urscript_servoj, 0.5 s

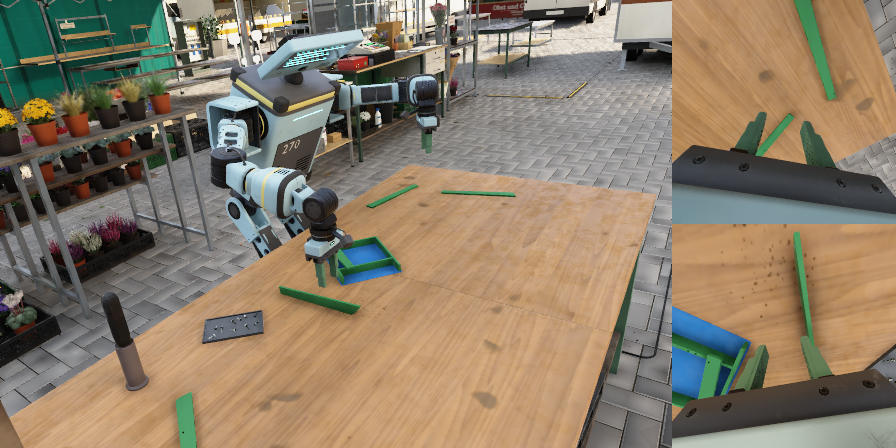R joints 110 54 -96 61 -88 78 5, 585 -494 823, 0 0 -100, 5 -100 0, 46. L joints 114 46 -78 102 -90 100 -84, 512 239 961, -1 0 -100, -64 77 0, 48. Torso joints 395. Base. Camera 1301 -1357 1484, -56 72 -41, 81 58 -9
servoj([1.9283, 0.9409, -1.6735, 1.0725, -1.5385, 1.3597, 0.0856]) # right
rq_move(149) # right
servoj([1.9921, 0.8077, -1.3581, 1.7839, -1.5752, 1.7468, -1.4708]) # left
rq_move(143) # left
set_torso([0.395])
set_base([0.000, 0.000, 0.0000])

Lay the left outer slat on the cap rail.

servoj([1.8845, 0.9514, -1.6593, 0.9529, -1.5217, 1.3322, -0.0464]) # right
